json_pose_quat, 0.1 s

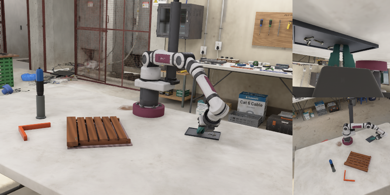R 116 353 17, -58 -50 -64, 66 -75 0, 6. Camera 1323 849 468, -81 -53 -24, -56 83 5
{"arm": {"position": [0.116, 0.353, 0.017], "rotation": [0.149, 0.849, 0.317, -0.396], "gripper": 0.006}}

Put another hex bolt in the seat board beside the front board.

{"arm": {"position": [0.116, 0.353, 0.020], "gripper": 0.000}}
